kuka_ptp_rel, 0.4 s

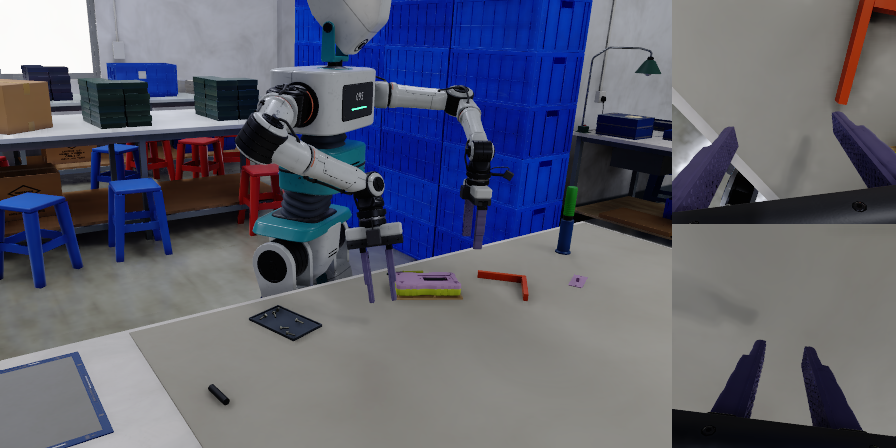R joints 82 70 -116 128 -135 70 -39, 377 -340 833, 27 -19 -94, 91 37 19, 40. L joints 88 28 -111 92 -92 69 -86, 469 129 850, 0 0 -100, 50 -87 0, 102. Torso joints 409. Base. Camera 813 -1496 1401, -42 86 -31, 90 44 3

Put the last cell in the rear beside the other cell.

R: PTP_REL {A1 -3.77, A2 9.04, A3 3.16, A4 -4.20, A5 1.65, A6 1.65, A7 22.03}
R: GRIP(33.5)
